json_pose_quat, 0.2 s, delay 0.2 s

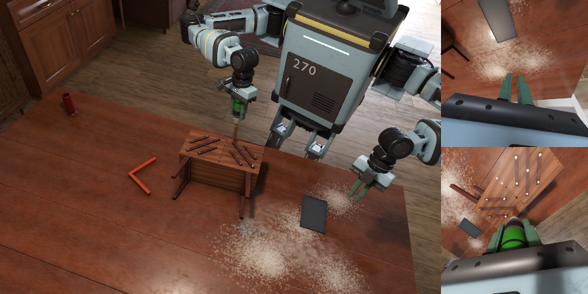R 379 -145 292, 8 9 -99, -21 -97 -11, 37. L 406 329 252, 34 -5 -94, 17 98 1, 12. Base. Camera 1142 270 1019, -59 -36 -73, -60 79 9
{"right": {"position": [0.379, -0.145, 0.292], "rotation": [0.050, -0.992, 0.110, -0.033], "gripper": 0.037}, "left": {"position": [0.406, 0.329, 0.252], "rotation": [0.174, 0.087, 0.981, -0.012], "gripper": 0.012}, "base": [0.000, 0.000, 0.000]}

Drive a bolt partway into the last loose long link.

{"right": {"position": [0.380, -0.143, 0.293], "rotation": [0.044, -0.994, 0.097, -0.024], "gripper": 0.000}}
